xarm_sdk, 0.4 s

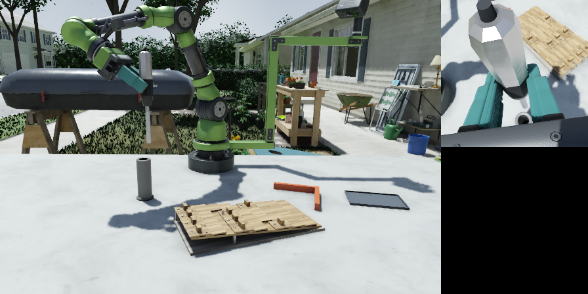R 311 -170 311, 14 79 -60, 98 -18 0, 30. Camera 1157 4 359, -97 2 -24, 2 100 1
arm.set_servo_cartesian([311.2, -170.4, 310.6, 179.6, -53.1, 80.2])
arm.set_gripper_position(269)

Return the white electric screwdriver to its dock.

arm.set_servo_cartesian([297.2, -188.3, 280.3, 179.7, -53.3, 76.4])
arm.set_gripper_position(10)
